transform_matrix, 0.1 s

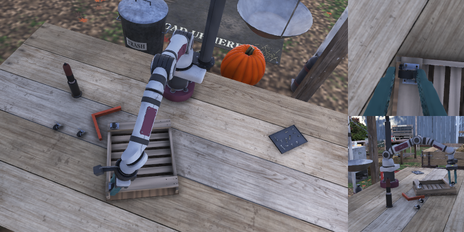R 576 -39 93, 15 -32 -94, -90 -44 0, 34. Camera 806 200 986, -54 -13 -83, -33 94 7
matrix: 0.410 -0.900 0.149 0.576 -0.842 -0.436 -0.317 -0.039 0.351 0.004 -0.936 0.093; gripper: 0.034

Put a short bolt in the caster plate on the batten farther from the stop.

matrix: 0.410 -0.900 0.149 0.575 -0.842 -0.436 -0.317 -0.037 0.350 0.004 -0.937 0.097
